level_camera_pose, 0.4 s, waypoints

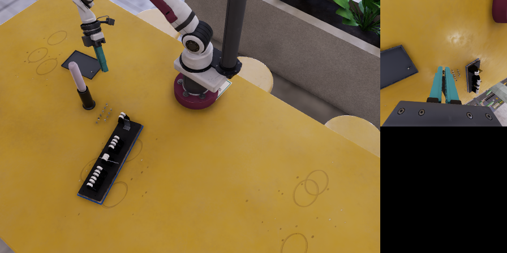R -318 1037 885, 18 87 -46, 63 -46 -63, 6. Camera 1875, 0 85 52, 100 0 0
R420759471518587454563454437006

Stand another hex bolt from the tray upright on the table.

R427755462518576438522435427000
